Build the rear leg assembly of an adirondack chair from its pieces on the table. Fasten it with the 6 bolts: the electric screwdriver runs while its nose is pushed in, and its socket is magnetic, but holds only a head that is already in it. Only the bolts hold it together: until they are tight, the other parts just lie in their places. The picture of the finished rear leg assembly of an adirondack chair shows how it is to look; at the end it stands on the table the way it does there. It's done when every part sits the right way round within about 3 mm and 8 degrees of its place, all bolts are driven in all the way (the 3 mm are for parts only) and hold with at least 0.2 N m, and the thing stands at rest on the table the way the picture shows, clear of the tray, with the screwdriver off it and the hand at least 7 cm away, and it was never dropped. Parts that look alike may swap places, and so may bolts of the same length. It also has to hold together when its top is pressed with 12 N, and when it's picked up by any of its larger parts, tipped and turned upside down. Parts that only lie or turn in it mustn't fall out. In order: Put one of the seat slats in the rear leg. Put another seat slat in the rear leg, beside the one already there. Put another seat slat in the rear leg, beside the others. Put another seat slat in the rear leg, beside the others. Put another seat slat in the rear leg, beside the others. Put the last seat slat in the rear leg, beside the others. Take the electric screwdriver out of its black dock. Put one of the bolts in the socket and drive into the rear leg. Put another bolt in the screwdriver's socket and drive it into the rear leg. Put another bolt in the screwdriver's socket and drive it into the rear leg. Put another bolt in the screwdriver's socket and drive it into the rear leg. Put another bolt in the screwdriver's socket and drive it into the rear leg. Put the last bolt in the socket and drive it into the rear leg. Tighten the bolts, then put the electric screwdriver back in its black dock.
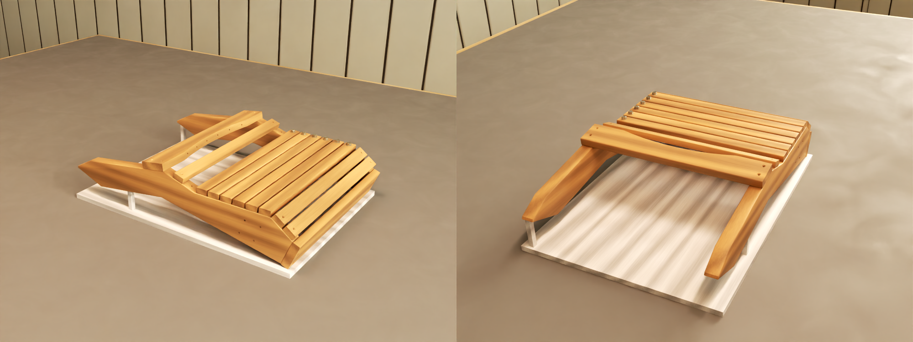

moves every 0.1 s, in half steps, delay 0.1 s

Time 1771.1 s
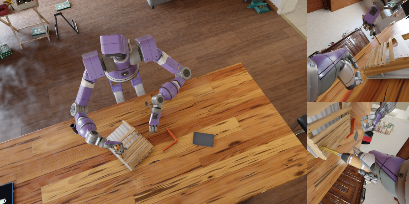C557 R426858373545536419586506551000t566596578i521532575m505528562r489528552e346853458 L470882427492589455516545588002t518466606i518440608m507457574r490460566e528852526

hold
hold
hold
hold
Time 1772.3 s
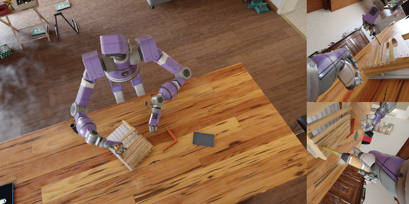C557 R426858373545536419586506551000t566596578i521532575m505528562r489528552e346853458 L470882427492589455516545588002t518466606i518440608m507457574r490460566e528852526

hold
hold
hold
hold
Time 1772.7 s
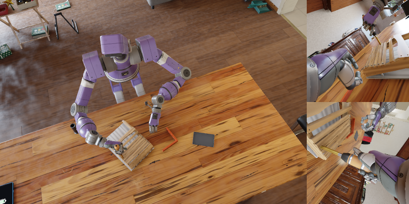C557 R426858373545536419586506551000t566596578i521532575m505528562r489528552e346853458 L470882427492589455516545588002t518466606i518440608m507457574r490460566e528852526

hold
hold
hold
hold
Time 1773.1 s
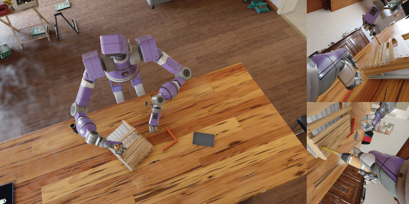C557 R426858373545536419586506551000t566596578i521532575m505528562r489528552e346853458 L470882427492589455516545588002t518466606i518440608m507457574r490460566e528852526

hold
hold
hold
hold
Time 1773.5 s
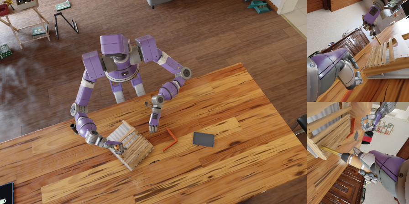C557 R426858373545536419586506551000t566596578i521532575m505528562r489528552e346853458 L470882427492589455516545588002t518466606i518440608m507457574r490460566e528852526

hold
hold
hold
hold
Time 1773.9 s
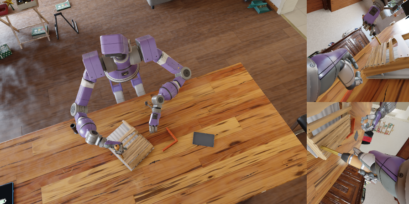C557 R426858373545536419586506551000t566596578i521532575m505528562r489528552e346853458 L470882427492589455516545588002t518466606i518440608m507457574r490460566e528852526

hold
hold
hold
hold
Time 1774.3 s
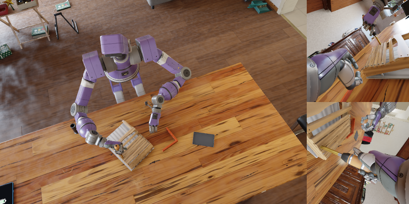C557 R426858373545536419586506551000t566596578i521532575m505528562r489528552e346853458 L470882427492589455516545588002t518466606i518440608m507457574r490460566e528852526

hold
hold
hold
hold
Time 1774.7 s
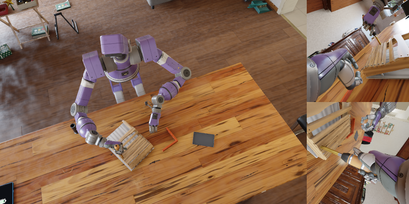C557 R426858373545536419586506551000t566596578i521532575m505528562r489528552e346853458 L470882427492589455516545588002t518466606i518440608m507457574r490460566e528852526

hold
hold
hold
hold
